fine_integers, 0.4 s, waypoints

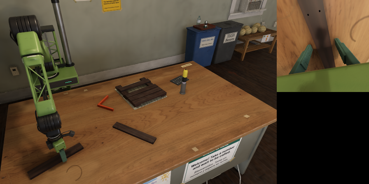R 911 -12 17, 0 -1 -100, 96 28 0, 71. Base. Camera 1696 81 876, -75 35 -56, 43 90 -1
91080,-1207,1741,18821,25130,-78,7145,0,0,0

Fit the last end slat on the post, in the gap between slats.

91112,-1183,1466,18828,25123,-77,6624,3,-12,-4
